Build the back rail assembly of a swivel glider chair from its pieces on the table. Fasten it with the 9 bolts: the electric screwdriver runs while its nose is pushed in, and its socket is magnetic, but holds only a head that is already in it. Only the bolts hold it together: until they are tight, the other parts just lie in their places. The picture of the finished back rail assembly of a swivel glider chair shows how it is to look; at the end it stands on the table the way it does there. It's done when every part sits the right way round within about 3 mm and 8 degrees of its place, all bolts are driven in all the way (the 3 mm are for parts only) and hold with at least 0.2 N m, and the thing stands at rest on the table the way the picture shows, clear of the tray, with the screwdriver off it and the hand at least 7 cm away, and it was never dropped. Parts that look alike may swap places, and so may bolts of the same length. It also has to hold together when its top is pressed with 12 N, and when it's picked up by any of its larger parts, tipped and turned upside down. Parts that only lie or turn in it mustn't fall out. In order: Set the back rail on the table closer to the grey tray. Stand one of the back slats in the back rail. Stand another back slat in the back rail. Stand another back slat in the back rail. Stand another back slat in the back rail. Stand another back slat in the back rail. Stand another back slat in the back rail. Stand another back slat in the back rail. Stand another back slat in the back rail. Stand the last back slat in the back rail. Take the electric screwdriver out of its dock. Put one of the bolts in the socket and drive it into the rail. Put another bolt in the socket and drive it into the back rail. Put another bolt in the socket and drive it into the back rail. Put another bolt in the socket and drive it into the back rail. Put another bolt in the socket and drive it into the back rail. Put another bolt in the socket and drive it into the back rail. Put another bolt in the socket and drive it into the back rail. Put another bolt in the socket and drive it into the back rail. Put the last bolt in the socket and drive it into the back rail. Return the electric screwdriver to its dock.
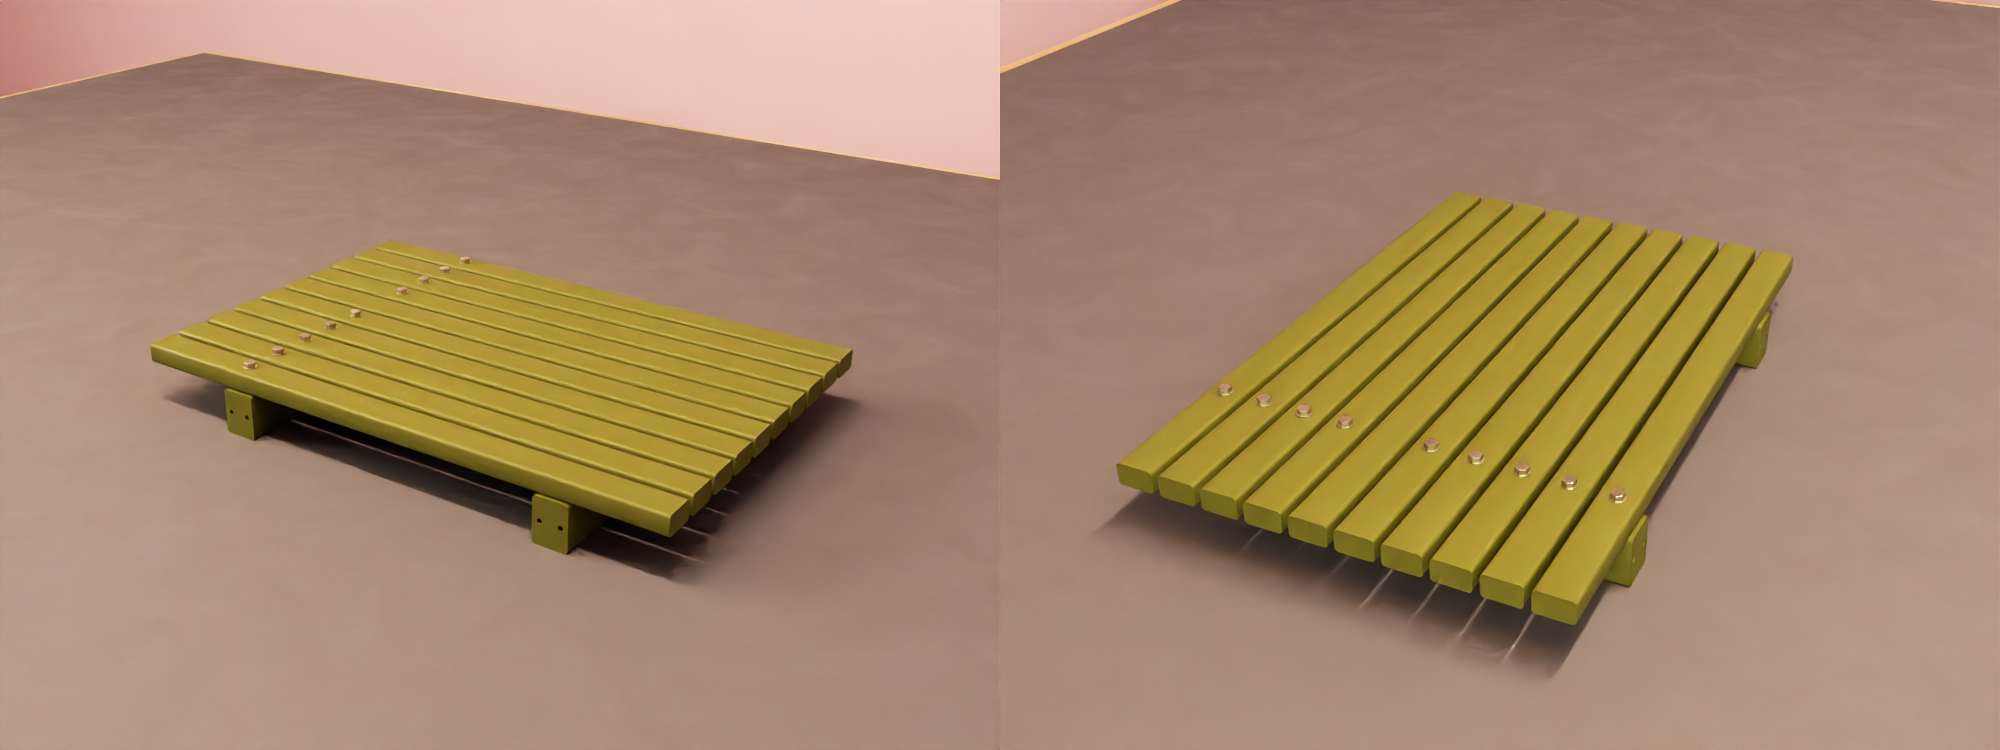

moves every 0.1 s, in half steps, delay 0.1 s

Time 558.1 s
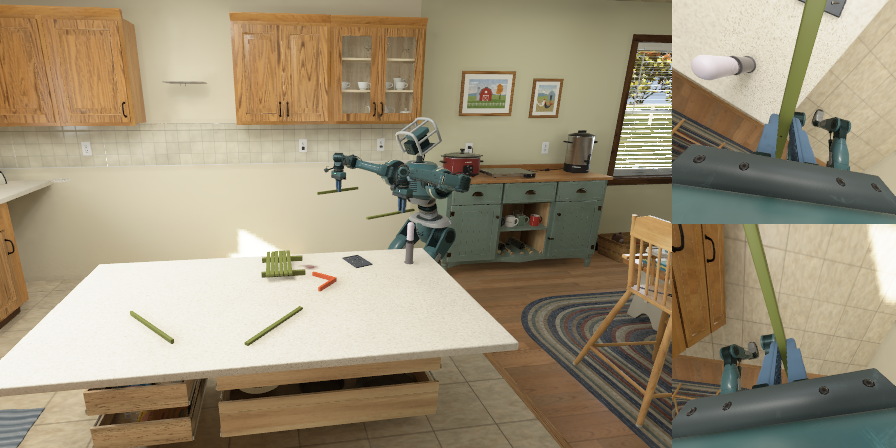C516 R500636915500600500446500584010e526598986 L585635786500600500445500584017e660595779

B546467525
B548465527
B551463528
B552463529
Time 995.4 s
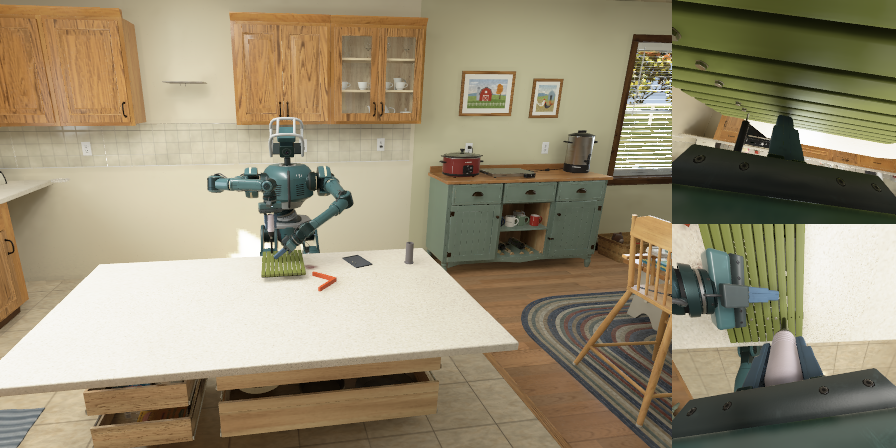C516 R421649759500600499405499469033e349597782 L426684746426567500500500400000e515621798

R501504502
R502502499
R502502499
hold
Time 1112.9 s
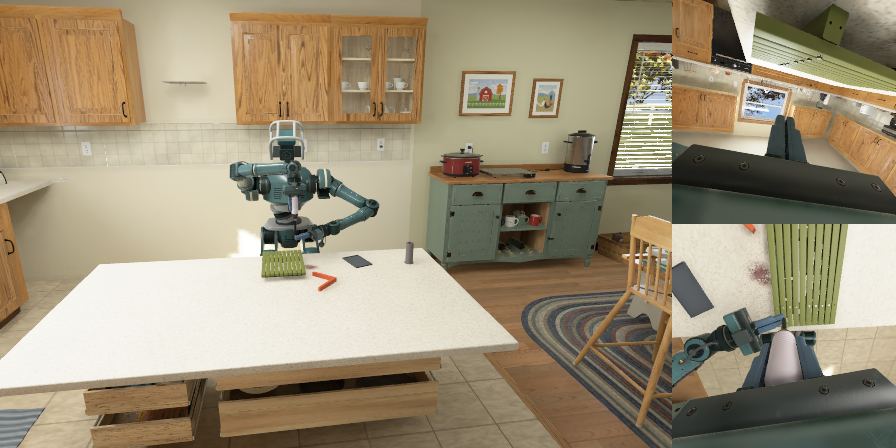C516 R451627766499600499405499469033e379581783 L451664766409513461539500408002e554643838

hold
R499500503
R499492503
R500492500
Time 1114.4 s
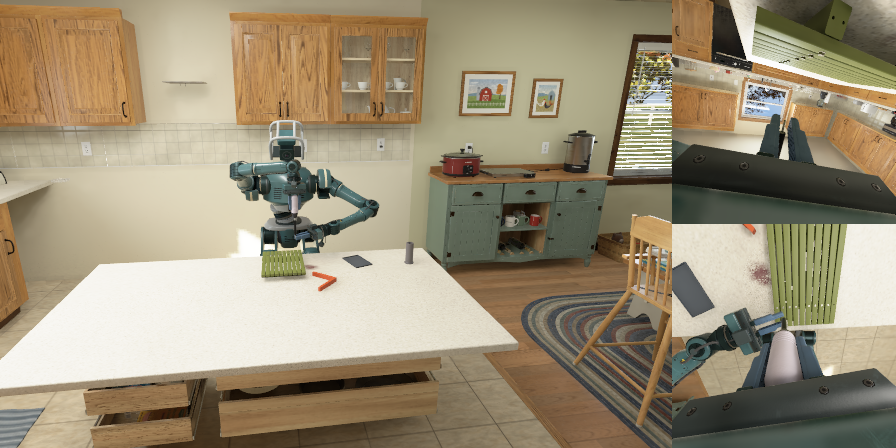C516 R451626766500600500405499469033e379581783 L451664766409512461539500408013e554643838

hold
L509500505
L522500510
L537498505500500496500
L547498492502504490487e520460504
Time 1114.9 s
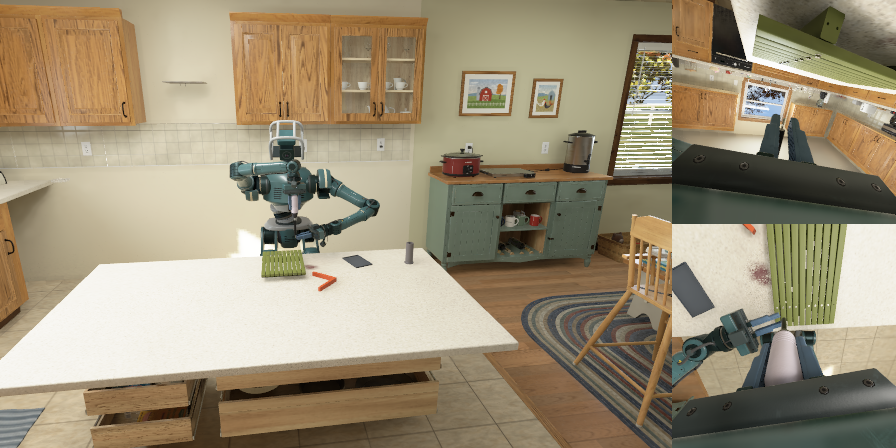C516 R451626766500600500405499469033e379581783 L455664767409513461539500408013e556642841

R497494499 L533504467502510481500
R492488497 L512512444504514470500
R475496494 L471518445506516464500
R457510493 L433524460507516468500
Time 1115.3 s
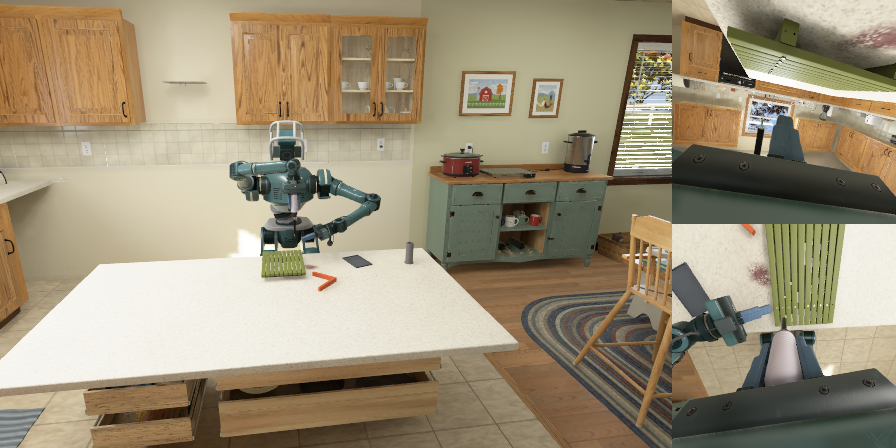C516 R449625765500600499405499469033e377581784 L457666758410531470530496405000e554630829

R439522491 L410528471506516471500
R426524488e428512502 L409530474506516471500
R422526483 L411528475505516473500e409448412
R424528482 L410524475506516475500
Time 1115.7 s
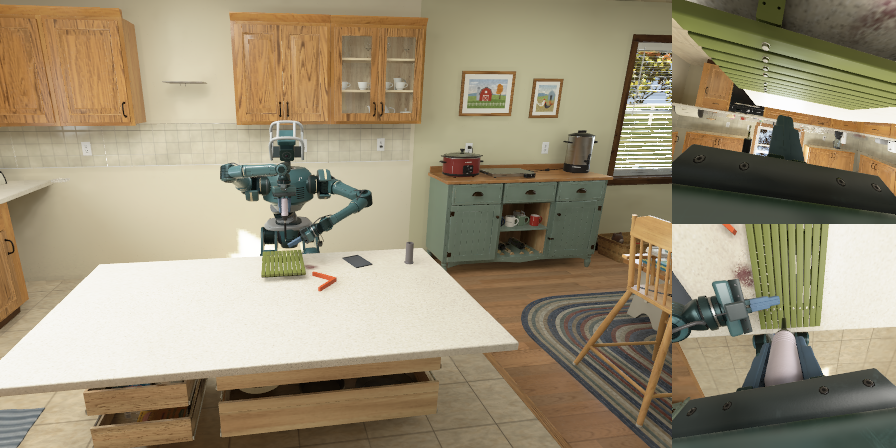C516 R434630763500600499405500469033e362583784 L438672752415550483517496402000e538620809

R420530484 L412526476506518475500
R414530484 L417532477507518477500
R423522485 L430526477506516480500
R438520489 L445522481504512485500
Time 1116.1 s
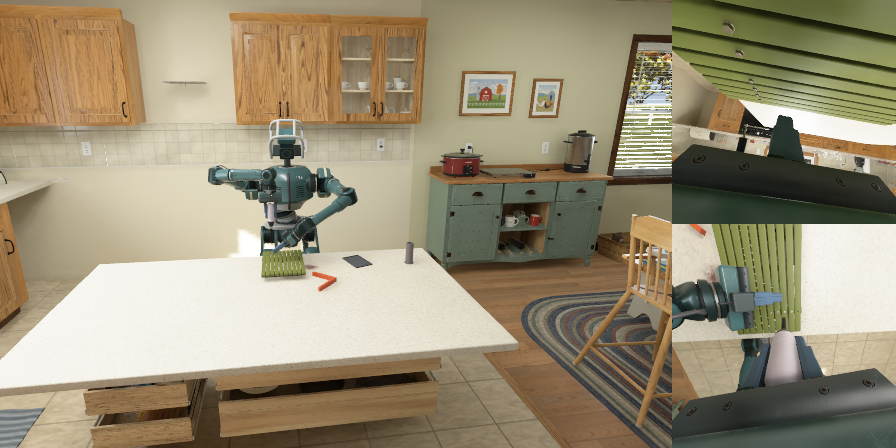C516 R417637759500600500405500469033e347588786 L421678747423564497503499400000e515617797

R458524490 L467522486503506492500
R475530494 L485526496501502497500
R489528494500500500500 L496524500
R498520496 L499518498
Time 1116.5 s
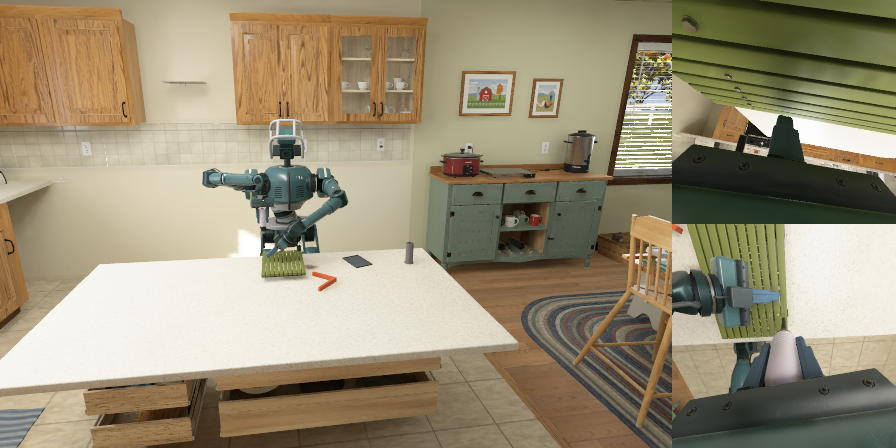C516 R411643758500600500405500469033e342592787 L416683745426567500500500400000e507620795

R502510499 L499512498500500500500
hold
hold
hold
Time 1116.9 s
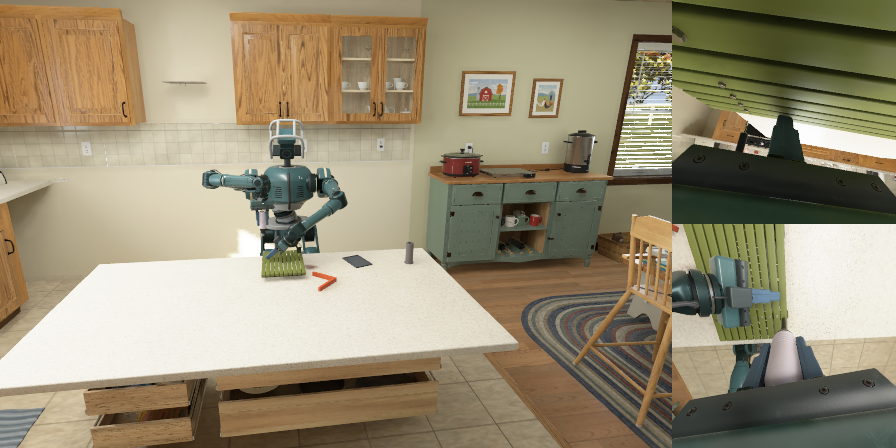C516 R411644758500600500405500469033e342593787 L416684745425567500500500400000e507621795

hold
hold
hold
hold
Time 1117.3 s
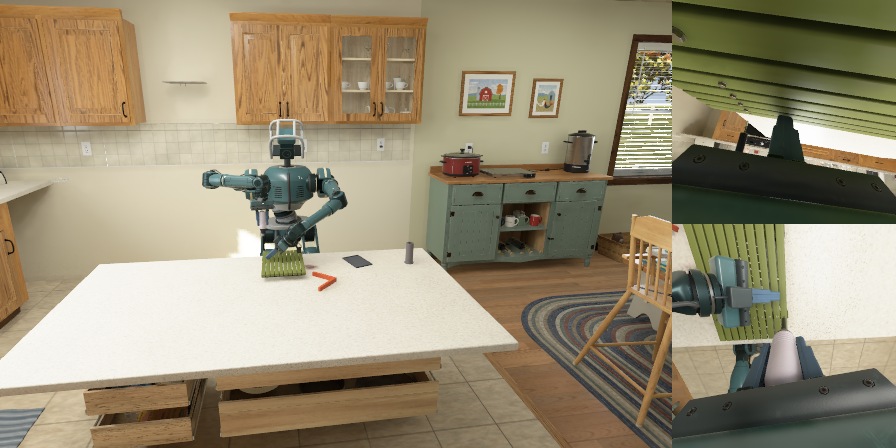C516 R411644758500600500405500469033e342593787 L416684745425567500500500400000e507621795

hold
hold
hold
hold
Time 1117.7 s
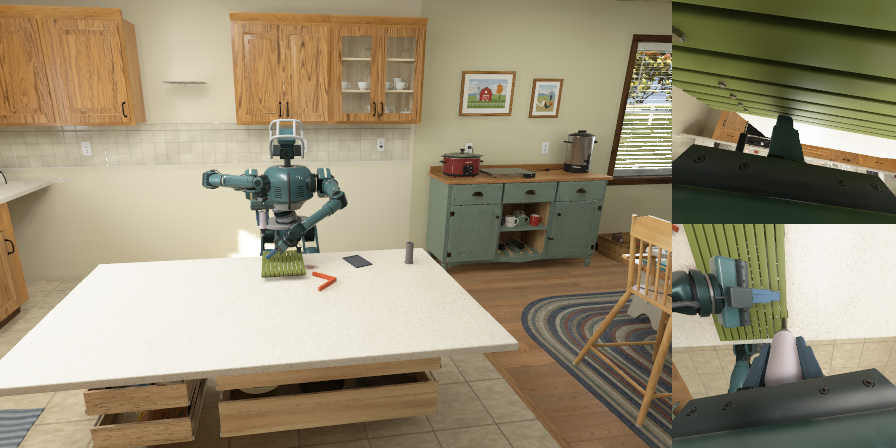C516 R411644758500600500405500469033e342593787 L416684745425567500500500400000e507621795

hold
hold
hold
hold
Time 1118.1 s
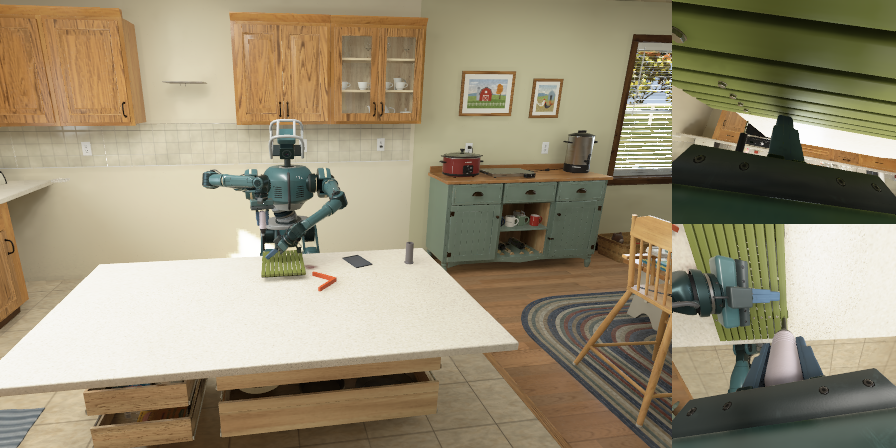C516 R411644758500600500405500469033e342593787 L416684745425567500500500400000e507621795

hold
hold
hold
hold
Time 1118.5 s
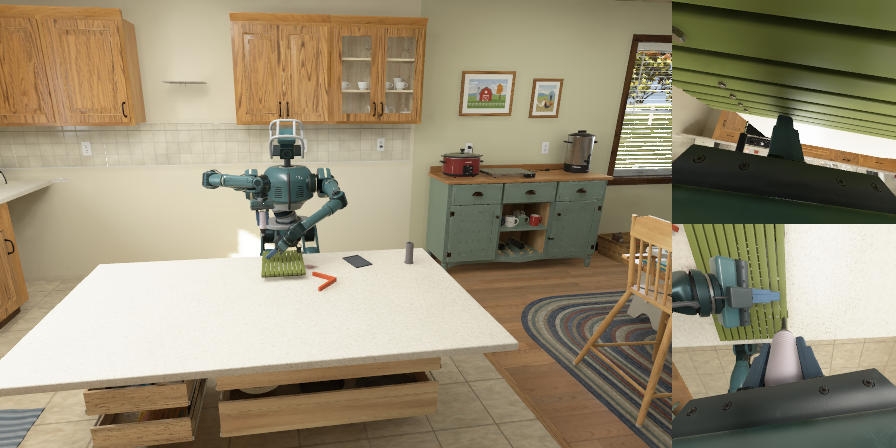C516 R411644758500600500405500469033e342593787 L416684745425567500500500400000e507621795

hold
hold
hold
R500500500
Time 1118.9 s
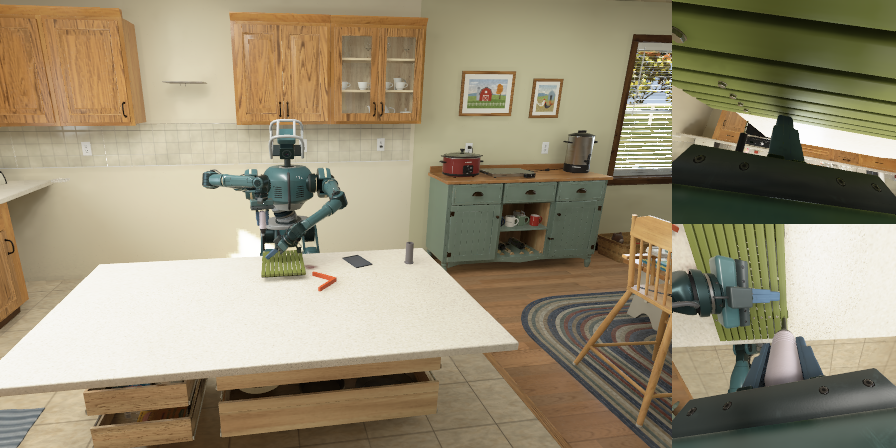C516 R411644758500600500405500469033e342593787 L416684745425567500500500400000e507621795

R500504500
R500506500
R500506500
R499504498
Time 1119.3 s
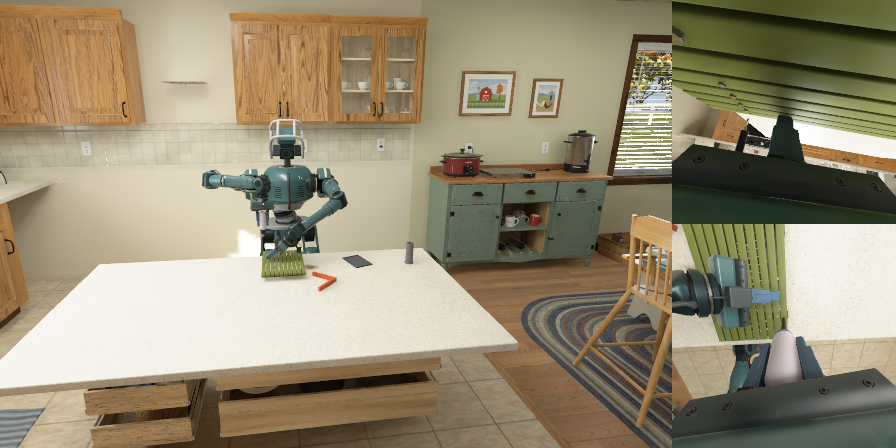C516 R411646758500600500405500469033e342593787 L416684745425567500500500400000e507621795

R499504498
R499504498
R500504500
R500504500
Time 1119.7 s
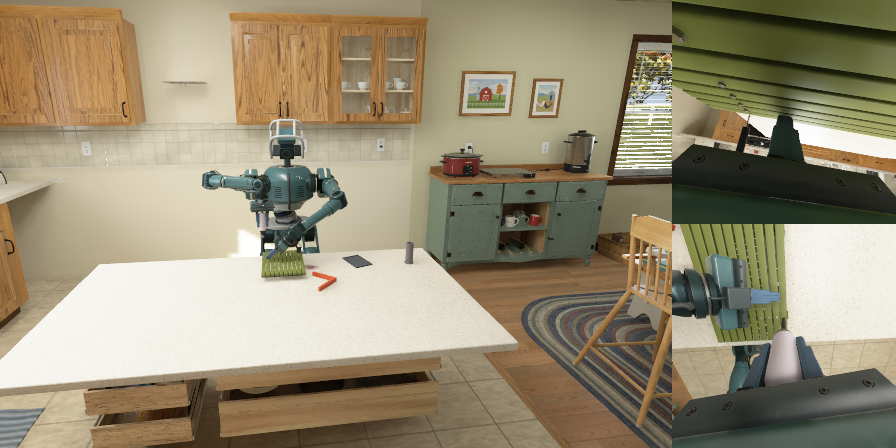C516 R411647758500600500405500469033e342594787 L416684745425567500500500400000e507621795

R499504498
R499504498
R499504498
R498504501
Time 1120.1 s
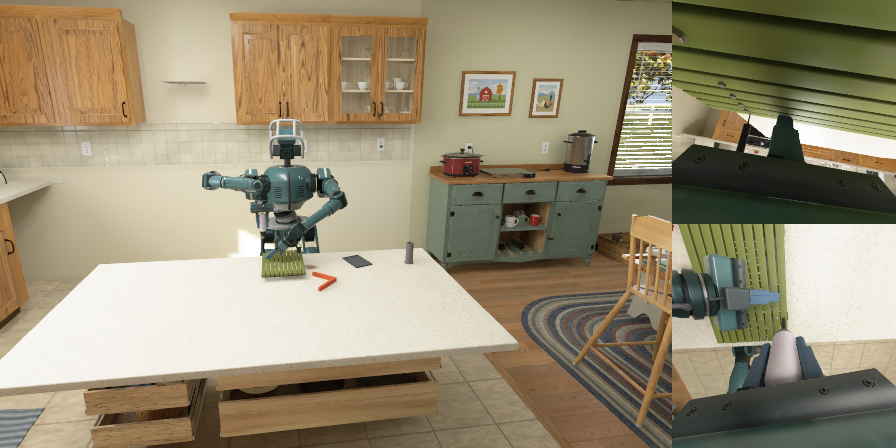C516 R411648757500600500405500469033e342594787 L416684745425567500500500400000e507621795

R498504501
R498504501
R500504500
hold
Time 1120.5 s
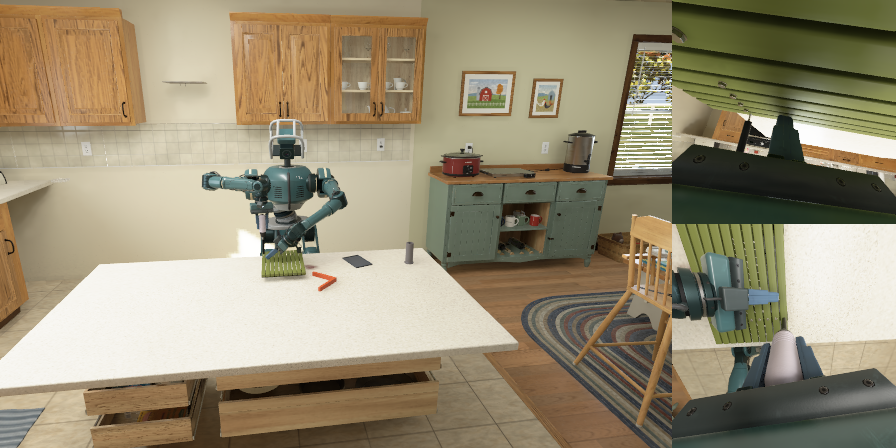C516 R411649757500600500405500469033e341595787 L416684745425567500500500400000e507621795

R500502500
R500502500
R501502502
R502502499
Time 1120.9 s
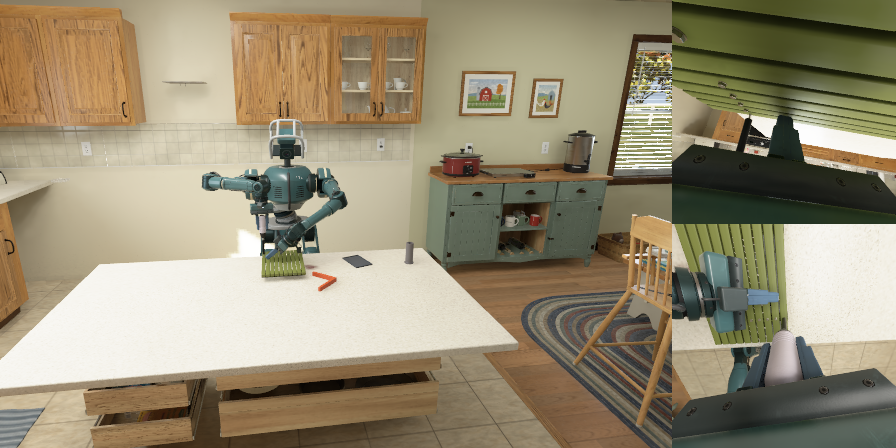C516 R411650758500600500405500469033e341595787 L416684745425567500500500400000e507621795

hold
R499502498
R497504499
R500498500500500500500 L500500500
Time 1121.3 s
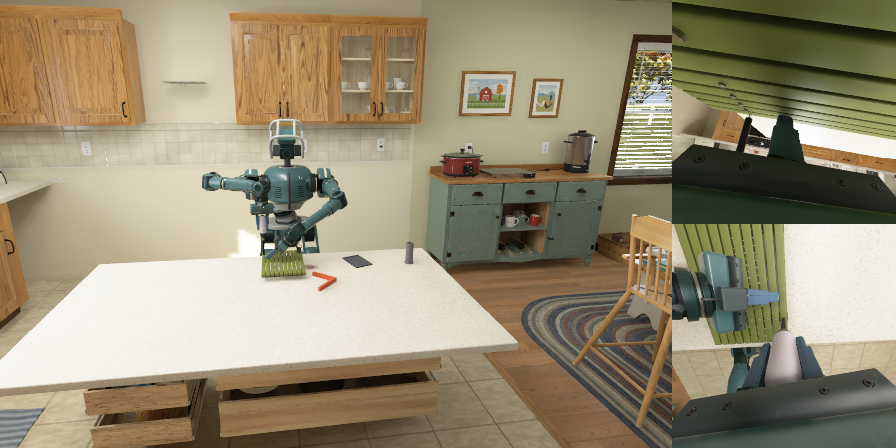C516 R411650757500600500405500469033e341595787 L416684745425567500500500400000e507621795

hold
hold
hold
hold
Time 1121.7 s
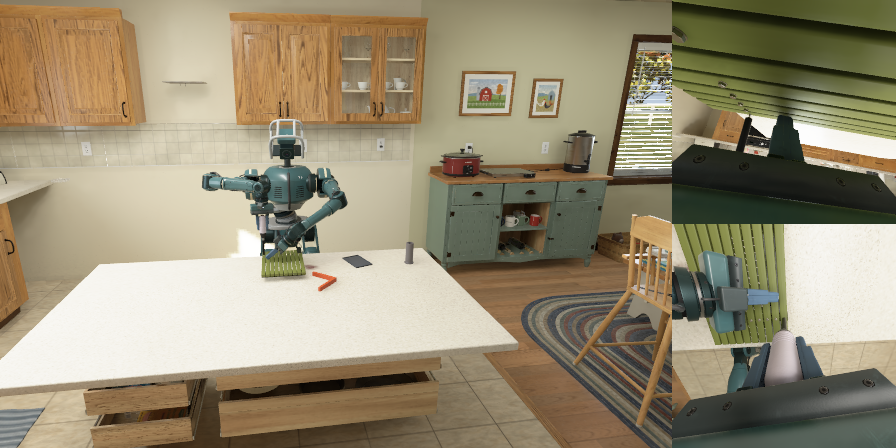C516 R411650757499600500405499469033e342595787 L416684745426567500500500400000e507621795

hold
hold
R503500501
R503500503
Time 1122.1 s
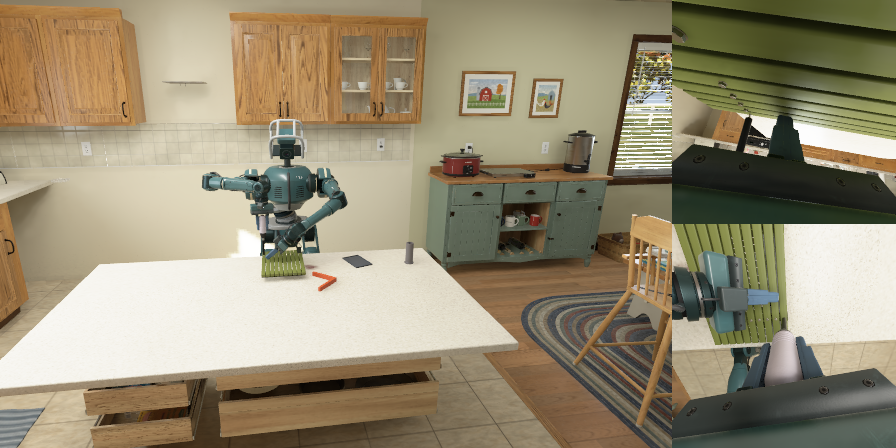C516 R411650757499600500405499469033e342595787 L416684745426567500500500400000e507621795

R500500504
R495500504
R494500501
R496498500
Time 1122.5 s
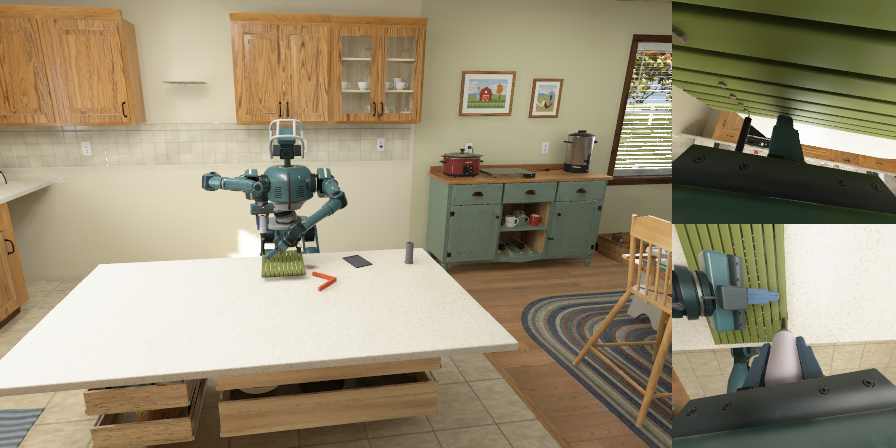C516 R410650758500600499405500469033e341595787 L416684745426567500500500400000e507621795

R497498499
R499500498
hold
R501498502
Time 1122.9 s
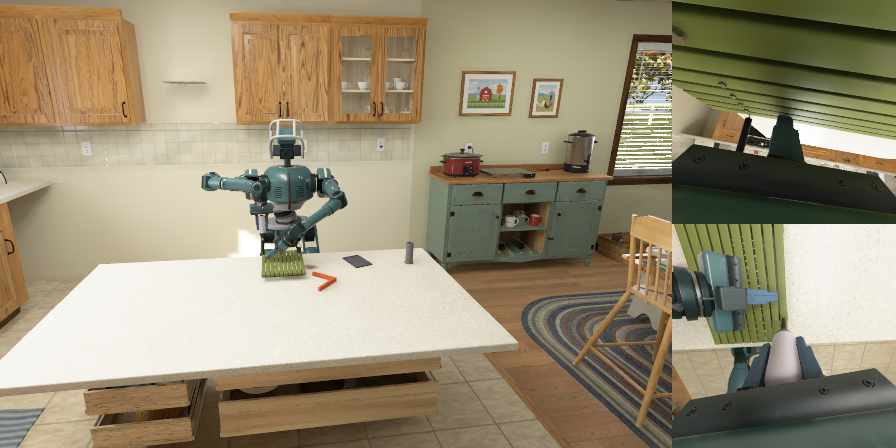C516 R410650758500600500405500469033e341596787 L416684745426567500500500400000e507621795

hold
hold
hold
hold
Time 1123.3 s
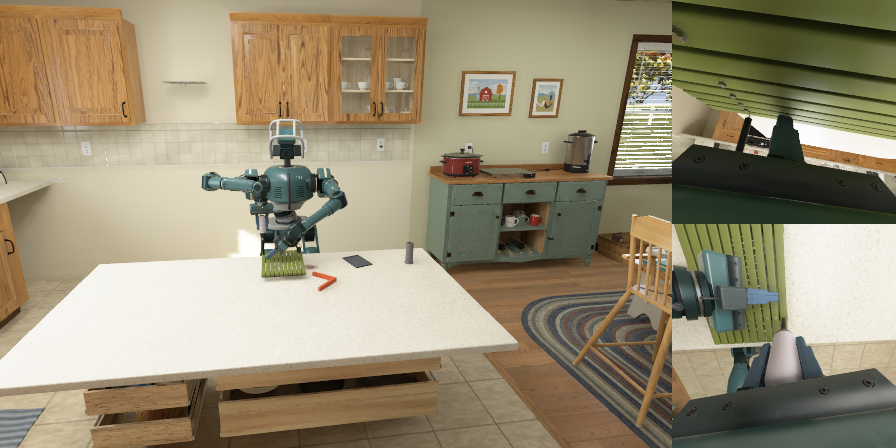C516 R410650758500600499405500469033e341595787 L416684745426567500500500400000e507621795

hold
hold
R501502502
R501508502
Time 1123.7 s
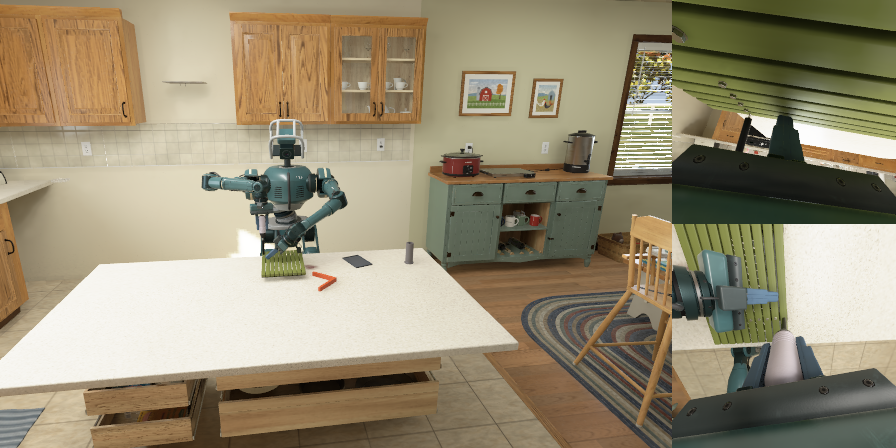C516 R411650758500600499405500469033e341595787 L416684745426567500500500400000e507621795

R500512500
R498512501
hold
hold
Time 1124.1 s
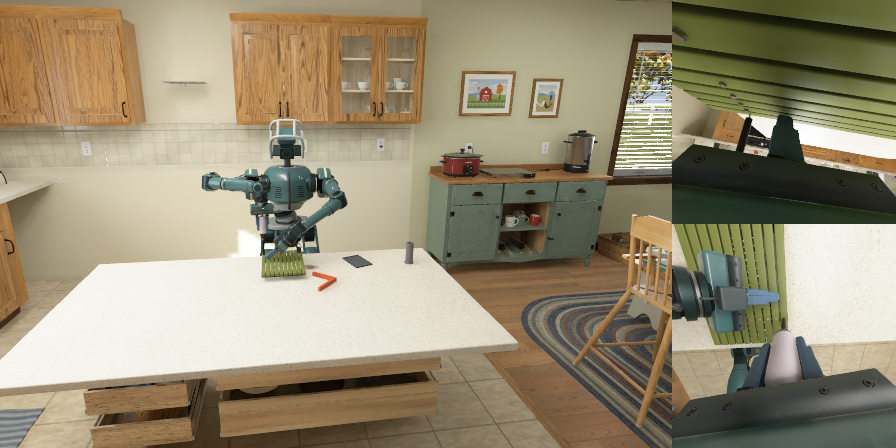C516 R411651758500600499405500469033e341596787 L416684745426567500500500400000e507621795

R498510501
hold
hold
hold
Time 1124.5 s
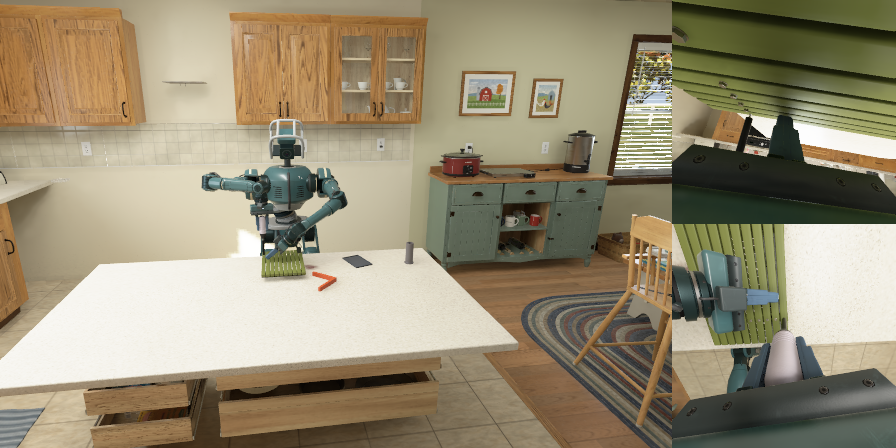C516 R411651758500600499405500469033e341596787 L416684745426567500500500400000e507621795

R498510501
hold
hold
R498510501
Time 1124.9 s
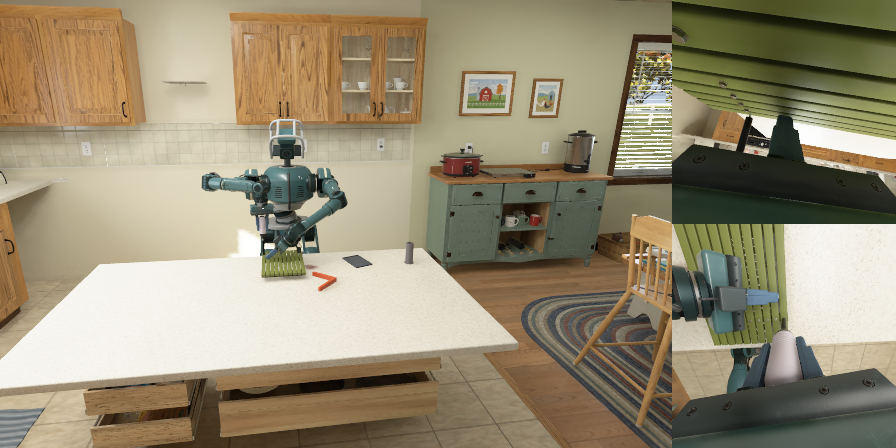C516 R411651758500600499405500469033e341596787 L416684745426567500500500400000e507621795

hold
R498510501
hold
R498510501
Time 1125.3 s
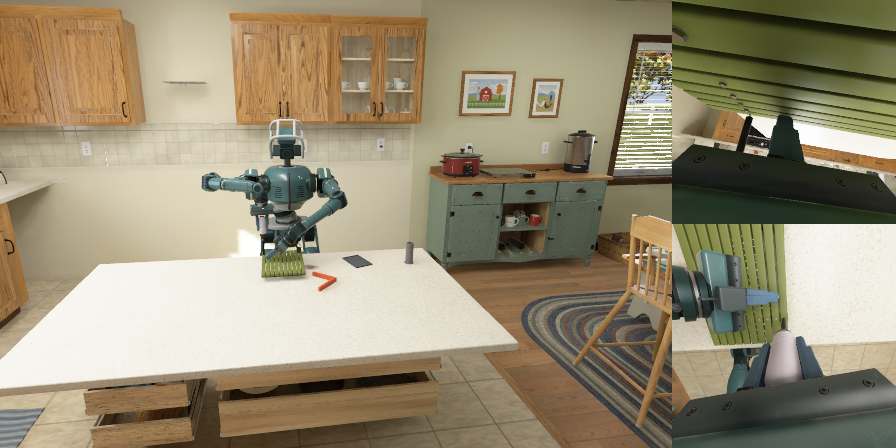C516 R411651758500600499405500469033e341596787 L416684745426567500500500400000e507621795

hold
hold
R498510501
hold
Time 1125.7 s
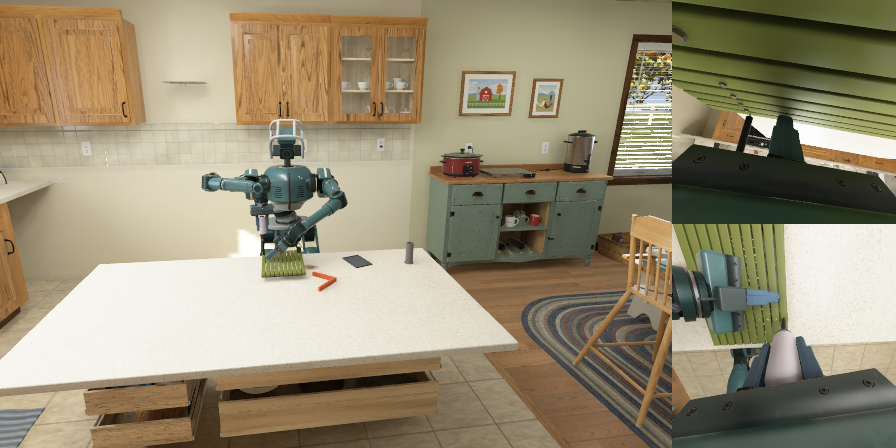C516 R411651758500600499405500469033e341596787 L416684745426567500500500400000e507621795

Re500576487
hold
L499502498
R498510501
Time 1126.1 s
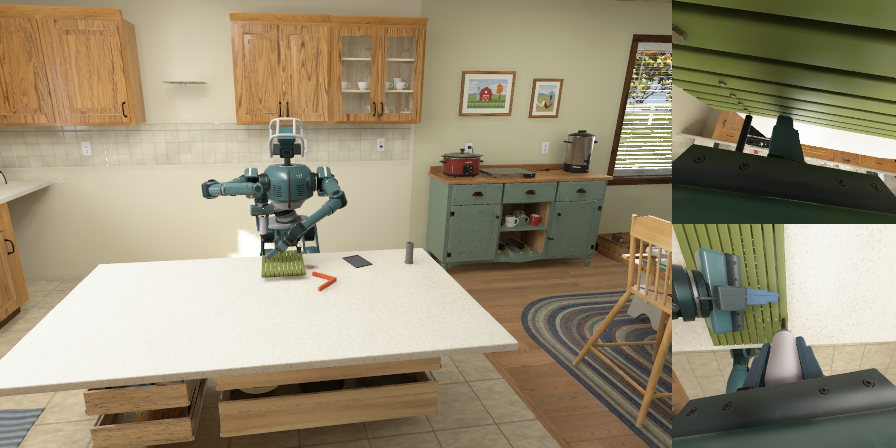C516 R411651758500600499405500469033e341605785 L416684745426567500500500400000e506620795

hold
hold
hold
hold
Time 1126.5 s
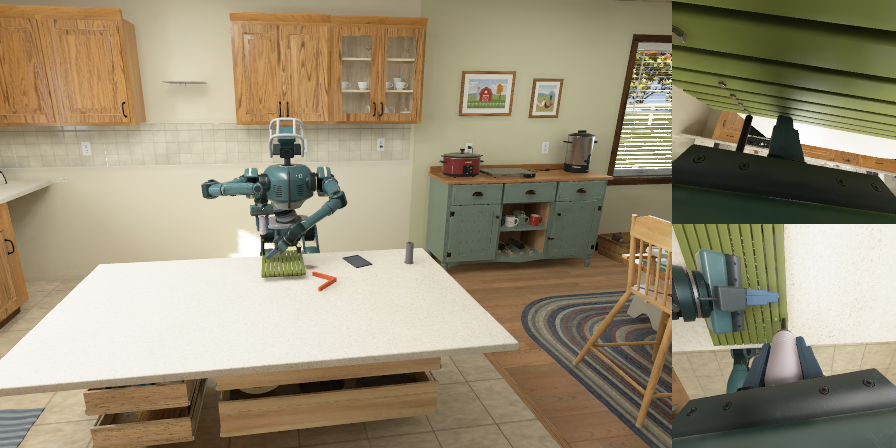C516 R411652758500600499405500469033e341605785 L416684745426567500500500400000e506620795

R498512501
hold
hold
hold
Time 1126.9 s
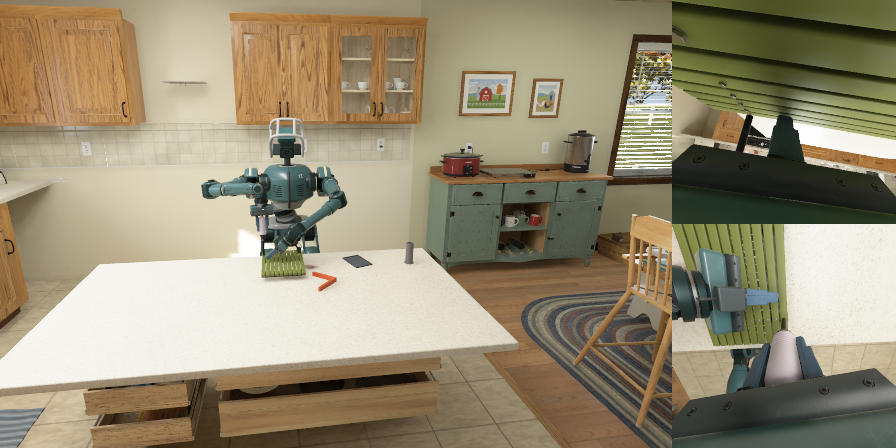C516 R411652758500600499405500469033e341605785 L416684745426567500500500400000e506620795

hold
hold
hold
hold
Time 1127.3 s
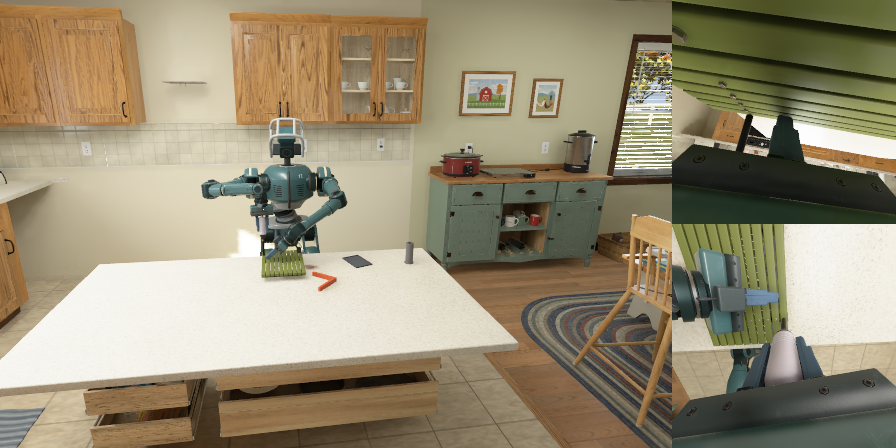C516 R411652758500600499405500469033e341606785 L416684745426567500500500400000e506620795

R499512503
hold
hold
hold
